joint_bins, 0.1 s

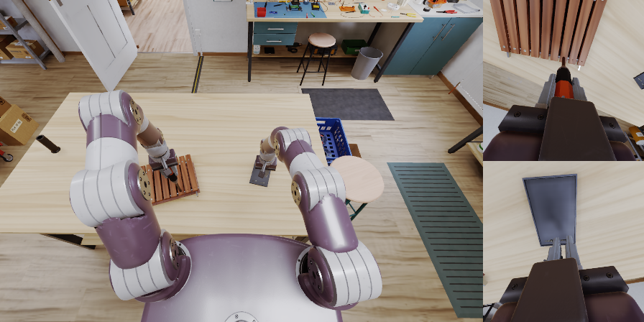R joints -11 78 14 58 0 30 17, 531 -99 824, -1 0 -100, -11 -99 0, 12. L joints 18 35 36 85 0 25 2, 440 310 970, -1 0 -100, 33 -94 0, 31. Torso joints 851. Base. Camera 14 2 1714, 55 1 -83, 2 -100 0

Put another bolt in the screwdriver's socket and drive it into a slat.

128 128 128 128 128 128 128 33 128 127 128 128 128 128 128 0 128 128 128 128
